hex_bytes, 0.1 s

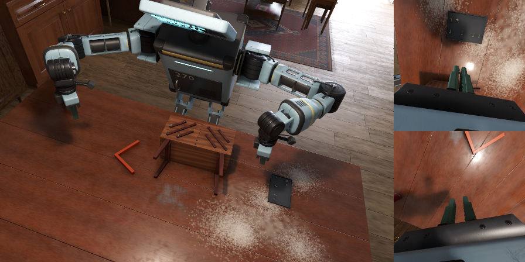R -406 785 791, 0 100 1, 51 1 -86, 18. L 347 858 673, 14 99 1, -36 6 -93, 6. Base. Camera 1019, 7 73 69, 100 -9 0

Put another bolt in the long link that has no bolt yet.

800800800800800800D577187F67817F66E2824FFE800800800
